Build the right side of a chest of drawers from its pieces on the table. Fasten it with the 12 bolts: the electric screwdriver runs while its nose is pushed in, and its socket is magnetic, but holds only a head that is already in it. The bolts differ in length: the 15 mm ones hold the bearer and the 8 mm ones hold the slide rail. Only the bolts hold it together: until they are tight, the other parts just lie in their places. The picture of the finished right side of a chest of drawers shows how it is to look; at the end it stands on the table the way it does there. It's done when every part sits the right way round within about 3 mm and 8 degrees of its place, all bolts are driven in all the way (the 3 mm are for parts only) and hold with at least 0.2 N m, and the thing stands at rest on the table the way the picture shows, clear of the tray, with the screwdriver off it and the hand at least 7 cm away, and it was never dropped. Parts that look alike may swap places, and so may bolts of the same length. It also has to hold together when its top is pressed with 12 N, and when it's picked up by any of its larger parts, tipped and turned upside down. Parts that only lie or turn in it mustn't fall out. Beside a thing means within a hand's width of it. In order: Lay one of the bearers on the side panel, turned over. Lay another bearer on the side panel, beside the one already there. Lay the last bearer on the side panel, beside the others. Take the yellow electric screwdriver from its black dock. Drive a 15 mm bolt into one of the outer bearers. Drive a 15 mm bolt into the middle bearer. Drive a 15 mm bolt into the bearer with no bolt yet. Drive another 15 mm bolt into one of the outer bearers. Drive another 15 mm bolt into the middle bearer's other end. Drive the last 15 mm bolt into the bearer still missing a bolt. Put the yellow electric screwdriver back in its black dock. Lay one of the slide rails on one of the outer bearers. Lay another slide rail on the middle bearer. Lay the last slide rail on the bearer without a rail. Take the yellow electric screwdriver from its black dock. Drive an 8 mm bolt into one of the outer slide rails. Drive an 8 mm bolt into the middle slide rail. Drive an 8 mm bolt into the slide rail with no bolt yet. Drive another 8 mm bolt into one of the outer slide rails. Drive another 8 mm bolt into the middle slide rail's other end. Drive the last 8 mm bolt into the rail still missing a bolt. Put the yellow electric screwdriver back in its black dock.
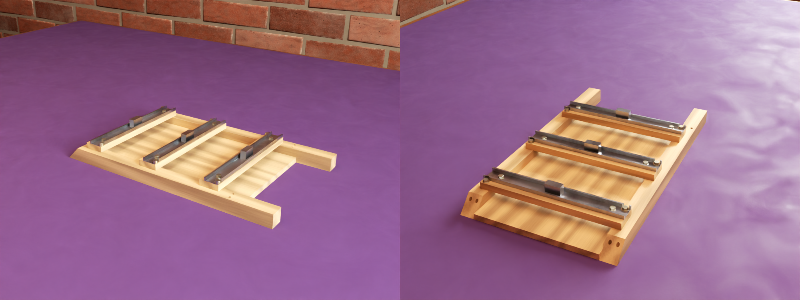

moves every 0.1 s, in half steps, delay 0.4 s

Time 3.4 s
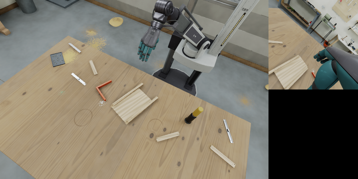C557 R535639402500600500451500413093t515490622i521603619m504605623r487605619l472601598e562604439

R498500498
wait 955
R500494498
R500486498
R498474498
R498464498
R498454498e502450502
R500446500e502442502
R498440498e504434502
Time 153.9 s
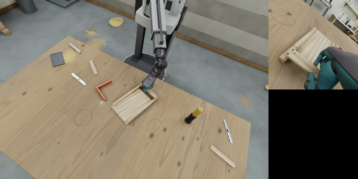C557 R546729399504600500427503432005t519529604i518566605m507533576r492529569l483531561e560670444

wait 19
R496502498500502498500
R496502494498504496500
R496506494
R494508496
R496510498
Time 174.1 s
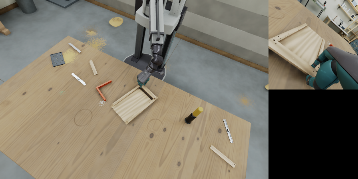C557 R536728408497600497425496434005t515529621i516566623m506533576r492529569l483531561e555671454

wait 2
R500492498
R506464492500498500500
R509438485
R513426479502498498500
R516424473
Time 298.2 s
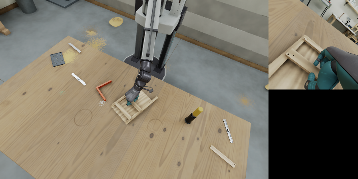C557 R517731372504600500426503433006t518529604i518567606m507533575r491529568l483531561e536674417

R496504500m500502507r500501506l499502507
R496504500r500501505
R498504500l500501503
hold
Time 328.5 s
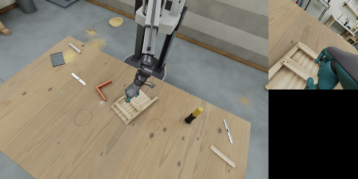C557 R516717372504600501426503433024t516518606i516578605m507537586r492531578l482532571e535660418

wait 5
B501504500
B503511500
B505521500
B507530500
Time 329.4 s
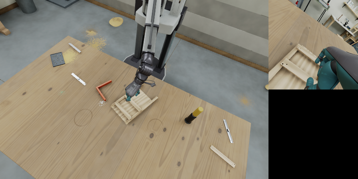C557 R517714372504600501426503433024t516518606i516578605m507537586r492531578l482532571e536659418

B509539500
B511547500
B512554500
B513559499
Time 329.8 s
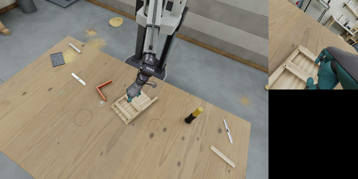C557 R521714368504600500426503433024t516518606i516578605m507537586r492531578l482532571e542659412

B515564499
R498500498 B516567500
B516570500
B515569500
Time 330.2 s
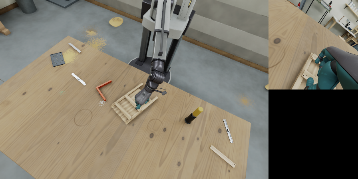C557 R537714354504600500426503433024t516518606i516578605m507537586r492531578l482532571e558659397

B515568500
B515566499
B515561499
B514557500
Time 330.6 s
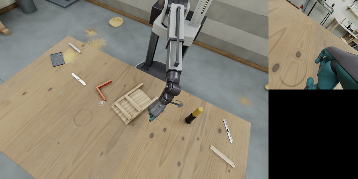C557 R558714334504600501426503433024t516518606i516578605m507537586r492531578l482532571e580659377

B511550500
B510544500
B508535500
B506525500
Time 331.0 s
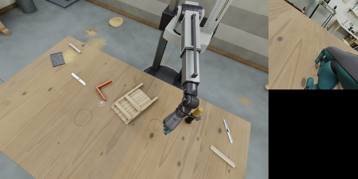C557 R579714316504600501426503433024t516518606i516578605m507537586r492531578l482532571e600659359

B503515500
hold
hold
hold
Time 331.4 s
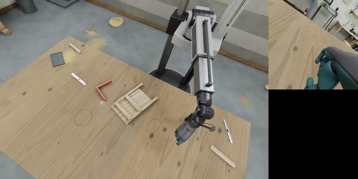C557 R592714304504600501426503433024t516518606i516578605m507537586r492531578l482532571e611659349

hold
hold
hold
hold
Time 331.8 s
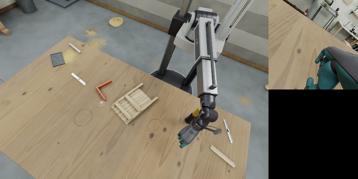C557 R593714303504600500426503433024t516518606i516578605m507537586r492531578l482532571e613659348

hold
hold
hold
hold
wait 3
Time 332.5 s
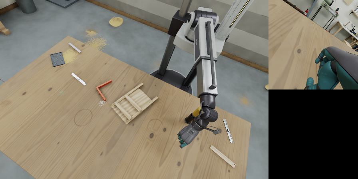C557 R594714303504600501426503433024t516518606i516578605m507537586r492531578l482532571e613659348

hold
R508496498t500502499i500497500
R532490492500498500500t500502500i500498500
R559486484500498502500t501510498i501490497m500499498r500499498l501500498
R579488481500498502500t502519495i503482493m500498496r500499496l501499496
R593494478498496502500t502521492i504480491m500498496r500499496l502499496
R597500476498496502500t500494500i499506503m500501502r499500502l500500502
R599508474500496502500l500501502
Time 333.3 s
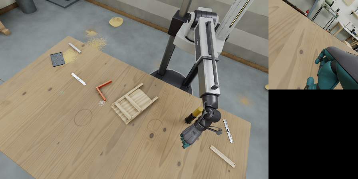C557 R600712301503600501426503432019t516521606i517575605m507536586r492531577l482532570e618657347

R601516474500496500500t499485504i497514506
R601524476498496500500l500501502
R599530476498496502500
R593534474
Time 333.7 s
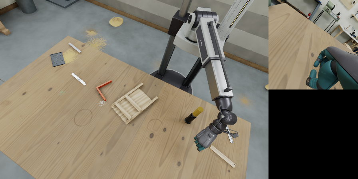C557 R621712296501600500428501431009t517528603i518569604m507536585r491531577l482532569e636658342

R585536475500496500500
R573536478500496500500
R563534480
R547524485498498500500
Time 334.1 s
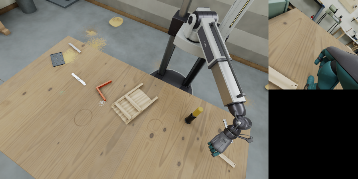C557 R642718291500600499430499429018t517522604i517574605m507536586r491531579l482532570e655664338

R524512493
R506504498
hold
hold
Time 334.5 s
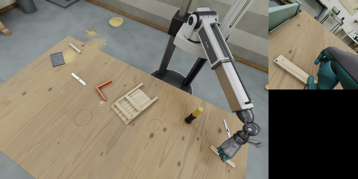C557 R655725286499600499431498428018t517522604i517574605m507537586r491531579l482532570e667670333

hold
hold
hold
hold
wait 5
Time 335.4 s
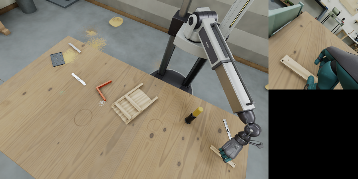C557 R656726286499600499431498427018t517522604i517574605m507537586r491531579l482532570e667670333

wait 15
R500506500
R502522500
R506536500
R506540500
R504532498
R500516498500498500500
hold
R498498500
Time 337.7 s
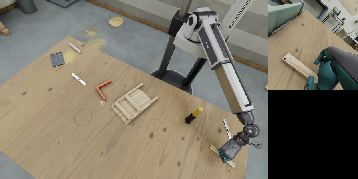C557 R658731286499600499431498427018t517522604i517574605m507537586r491531579l482532570e669676333

hold
hold
hold
hold
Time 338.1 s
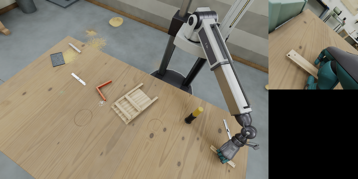C557 R658734286499600499432498427018t517522604i517574605m507537586r491531579l482532570e669678333

hold
R498502500
R498504500
R498504500
R498504498
R498504498
R498504500
R498504502
R498506502
